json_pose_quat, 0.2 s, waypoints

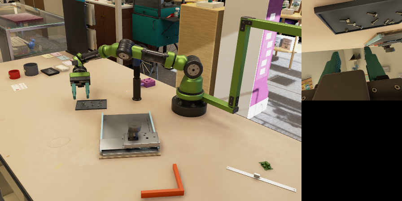R 388 -340 64, 42 74 -53, -87 50 0, 50. Camera 991 820 658, -60 -67 -44, -75 66 2
{"arm": {"position": [0.388, -0.340, 0.064], "rotation": [0.420, -0.436, 0.757, 0.245], "gripper": 0.050}}

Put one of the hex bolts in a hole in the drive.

{"arm": {"position": [0.389, -0.340, 0.064], "rotation": [0.419, -0.438, 0.758, 0.242]}}
